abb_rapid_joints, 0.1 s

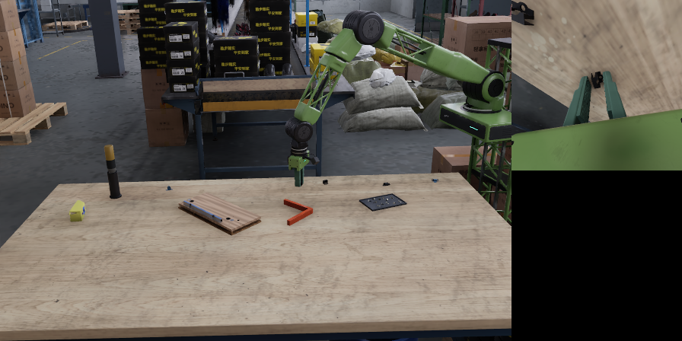R joints -7 61 88 0 31 47, 952 104 -2, -1 -1 -100, 64 76 -1, 22. Torso joints 700. Base. Camera 1562 1986 845, -21 -91 -37, -97 23 -3
MoveAbsJ [-6.7,61.1,88.4,-0.2,30.5,47.4], vmax, fine, tool0;
g_MoveTo 22.0;
Set_torso [699.7];
Set_base [0.0,0.0,0.0];

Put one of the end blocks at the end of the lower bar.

g_MoveTo 9.4;
